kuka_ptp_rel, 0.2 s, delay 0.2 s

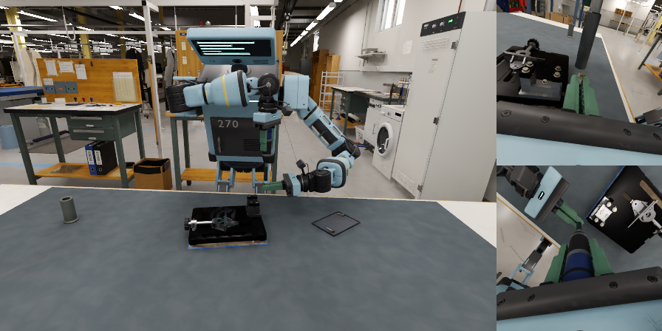R joints 120 -8 -80 81 92 -100 30, 418 127 1018, 0 0 -100, 86 -51 0, 31. L joints 37 48 -33 106 -51 51 -88, 413 127 861, 9 -99 -12, -100 -8 -1, 4. Torso joints 415. Base. Camera 1337 122 1271, -94 -6 -33, -7 100 1

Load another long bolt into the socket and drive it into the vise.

R: PTP_REL {A1 -0.56, A2 0.68, A3 -0.28, A4 1.50, A5 -0.29, A6 0.28, A7 0.73}
R: GRIP(0.2)
L: GRIP(0.1)
